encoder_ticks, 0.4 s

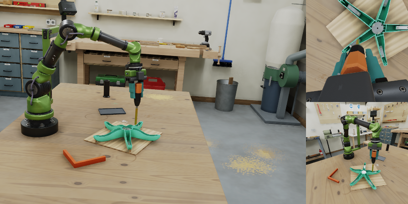R joints 16 25 35 89 -47 80 52, 455 48 197, 11 -13 -99, -77 -64 0, 36. Camera 527 -1404 626, 1 95 -30, 100 2 7
2234,2327,2448,3064,1508,2963,2641,36

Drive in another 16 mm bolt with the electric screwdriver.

2231,2329,2448,3067,1507,2960,2646,26
